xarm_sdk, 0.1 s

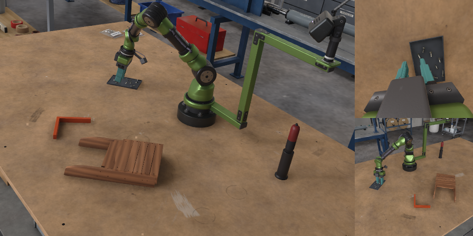R 138 -396 806, 13 -16 -98, -77 -64 0, 34. Camera 1159 1131 1696, -59 -63 -51, -77 62 11
arm.set_servo_cartesian([138.5, -396.0, 806.1, 179.8, -12.0, -50.0])
arm.set_gripper_position(304)

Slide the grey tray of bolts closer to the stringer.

arm.set_servo_cartesian([139.1, -392.9, 793.1, 179.8, -12.0, -50.0])
arm.set_gripper_position(90)
